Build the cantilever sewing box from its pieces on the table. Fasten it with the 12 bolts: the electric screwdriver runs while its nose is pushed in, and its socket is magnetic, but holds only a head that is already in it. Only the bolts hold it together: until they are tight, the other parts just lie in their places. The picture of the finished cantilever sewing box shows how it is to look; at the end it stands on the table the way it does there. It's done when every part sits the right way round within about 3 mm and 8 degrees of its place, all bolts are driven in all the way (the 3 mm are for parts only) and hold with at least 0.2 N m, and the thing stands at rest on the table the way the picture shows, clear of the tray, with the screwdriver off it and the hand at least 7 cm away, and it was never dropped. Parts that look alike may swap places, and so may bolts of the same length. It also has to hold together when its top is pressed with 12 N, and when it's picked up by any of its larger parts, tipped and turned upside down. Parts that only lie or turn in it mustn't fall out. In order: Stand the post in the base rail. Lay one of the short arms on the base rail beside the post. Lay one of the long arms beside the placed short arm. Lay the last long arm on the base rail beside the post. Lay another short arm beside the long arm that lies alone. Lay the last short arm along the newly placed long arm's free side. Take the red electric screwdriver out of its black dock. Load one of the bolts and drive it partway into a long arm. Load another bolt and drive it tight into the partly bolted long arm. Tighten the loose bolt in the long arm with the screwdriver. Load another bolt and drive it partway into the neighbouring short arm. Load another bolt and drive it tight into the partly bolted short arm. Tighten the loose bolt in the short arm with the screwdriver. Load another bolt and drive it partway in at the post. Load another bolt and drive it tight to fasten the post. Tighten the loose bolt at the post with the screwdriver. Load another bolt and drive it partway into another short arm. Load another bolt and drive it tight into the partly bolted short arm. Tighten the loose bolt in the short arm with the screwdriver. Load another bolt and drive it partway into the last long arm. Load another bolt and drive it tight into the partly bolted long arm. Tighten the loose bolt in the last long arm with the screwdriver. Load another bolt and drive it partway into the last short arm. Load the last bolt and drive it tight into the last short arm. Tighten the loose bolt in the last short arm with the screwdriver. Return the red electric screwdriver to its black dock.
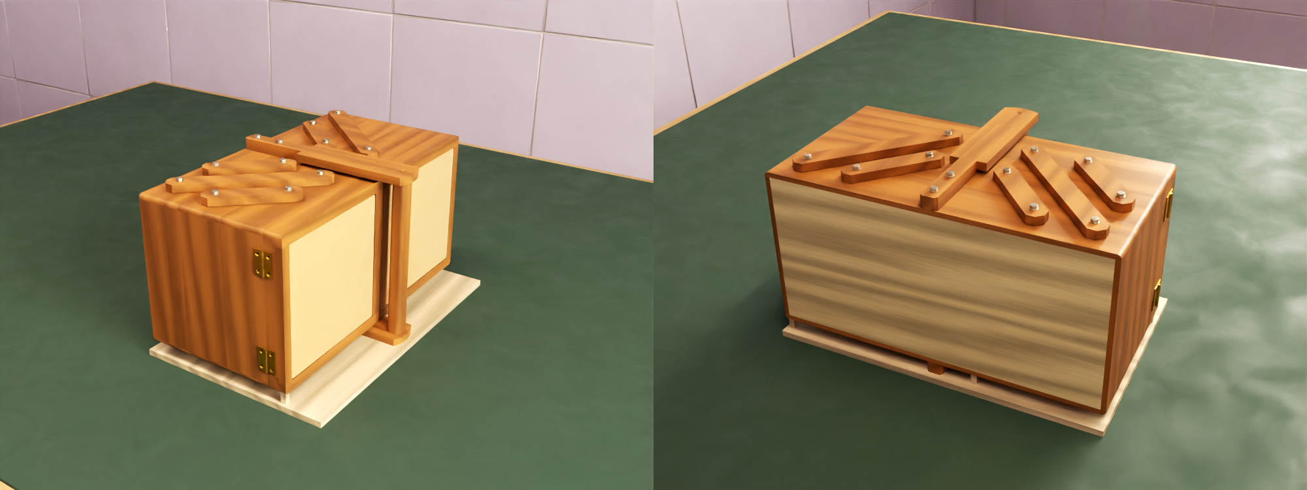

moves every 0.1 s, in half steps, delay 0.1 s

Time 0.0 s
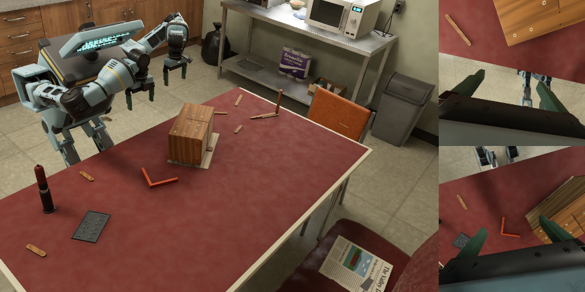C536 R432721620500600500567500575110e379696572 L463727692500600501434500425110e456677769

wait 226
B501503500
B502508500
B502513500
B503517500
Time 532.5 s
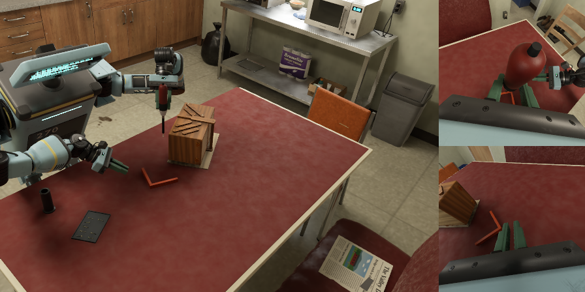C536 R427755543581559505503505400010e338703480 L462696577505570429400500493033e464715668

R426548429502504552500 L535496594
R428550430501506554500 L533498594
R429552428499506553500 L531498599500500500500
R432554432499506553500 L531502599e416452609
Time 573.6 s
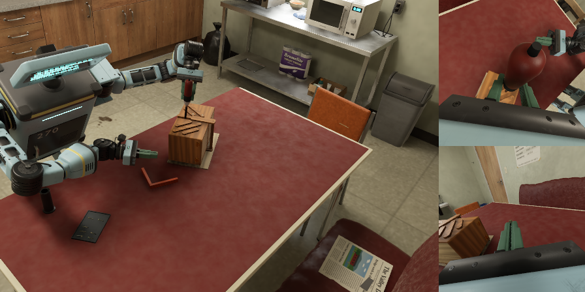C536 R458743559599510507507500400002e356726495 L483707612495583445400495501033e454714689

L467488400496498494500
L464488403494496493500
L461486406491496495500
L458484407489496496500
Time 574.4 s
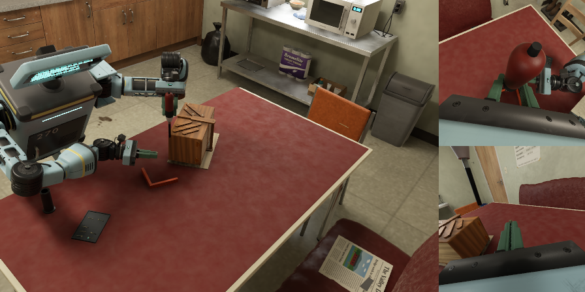C536 R457743559599510507507500400002e356726495 L466702569504577436400501496033e466717656

L454514446484496503500
L476526472
R499500502 L493528491
hold
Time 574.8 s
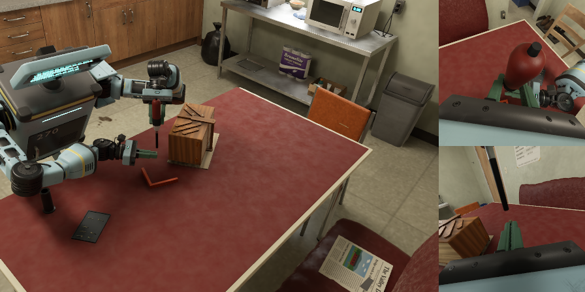C536 R457743559599510507507500400002e356726495 L457705557505570429400500493033e467720650

L501504503
hold
L499498502
hold
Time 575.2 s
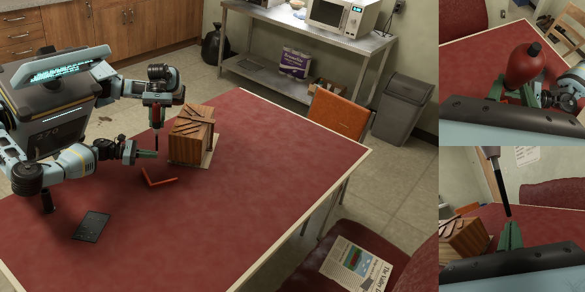C536 R457743559599510507507500400002e357726495 L457707557505570429400500493033e467721651

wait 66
R500498500
R500492500
R500484500
R500484500
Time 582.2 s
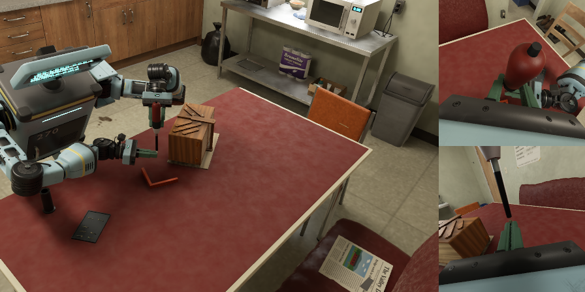C536 R457742559599510507507500400002e357726495 L457707557505570429400500493033e467721651

R500486500
R500488500
R500486500
R500484500
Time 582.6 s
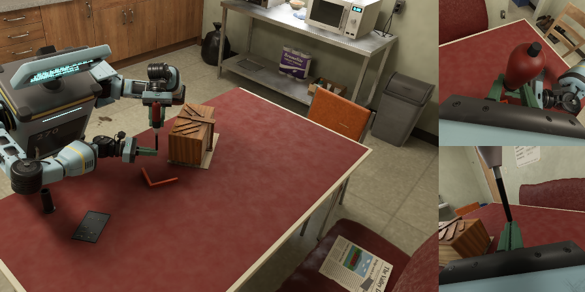C536 R457740559599511507507500400002e357724494 L457706557505570429400500493033e467721651

R502486501
R501488503
hold
R497494501
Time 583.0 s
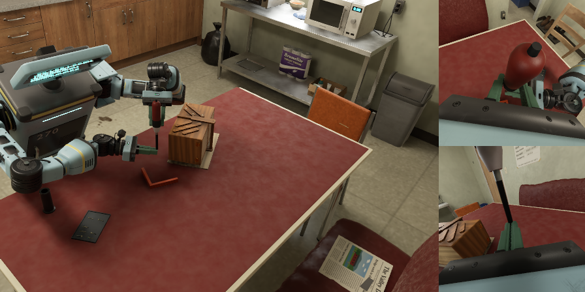C536 R458738559599511507507500400002e357722494 L457706558505570429400500493033e467721651

R497496501501500498500
R500496500
hold
R500500500
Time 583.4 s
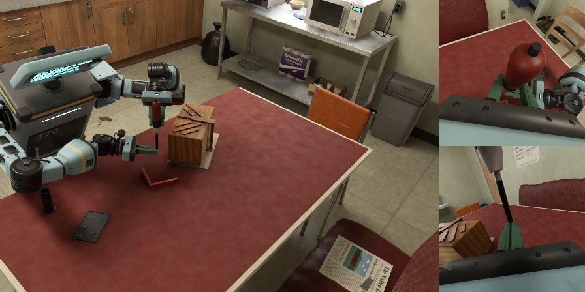C536 R457738559599511506506500400002e357723494 L457706558505570429400500493033e467721651

R499504502
R499506502
R499506502
R500506500
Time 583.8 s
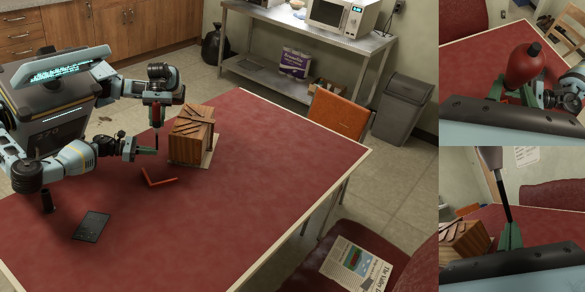C536 R457739560599511506506500400001e357724495 L457706558505570429400500493033e467721651

hold
hold
hold
hold
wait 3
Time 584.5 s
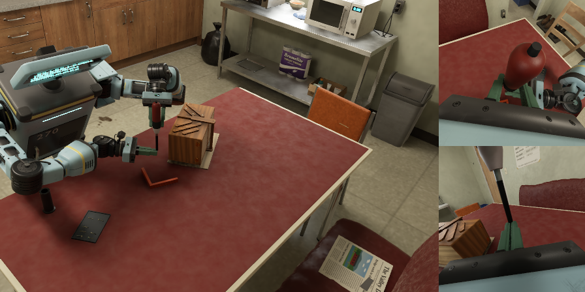C536 R457740560599510507507500400001e357724495 L457707557505570429400500493033e467721651

hold
hold
hold
hold
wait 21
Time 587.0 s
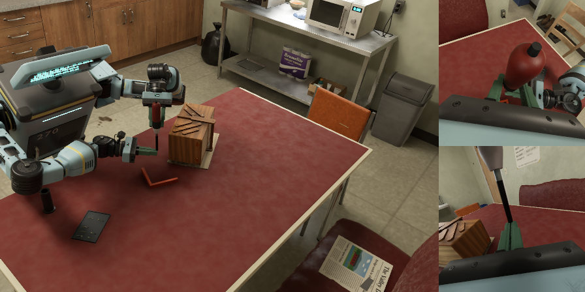C536 R457740560599510507507500400001e357724495 L457707557505571429400500493033e467721651

hold
hold
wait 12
R500500500500500500514
R500500500500500500510
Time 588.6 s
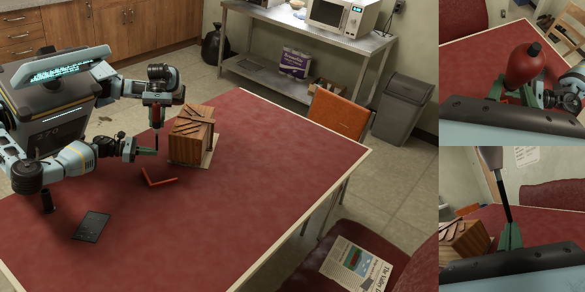C536 R457740560599510507507500400001e357724495 L457707557505570429400500493033e467721651

hold
hold
hold
R490502498
R477506498
